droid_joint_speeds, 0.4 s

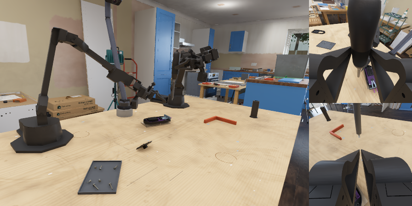R joints 75 13 111 -91 34 -66, 304 -3 142, 72 52 -46, 56 -82 -4, 3. L joints 36 28 59 70 90 96, 348 21 310, -54 -77 -34, -83 56 5, 32. Camera 836 -689 337, -64 74 -23, 75 66 4

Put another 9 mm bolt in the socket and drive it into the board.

[0.12, 0.06, -0.05, 0.45, -0.03, -0.40, 1.00, -0.16, -0.01, 0.03, 0.01, 0.12, -0.05, 0.59]
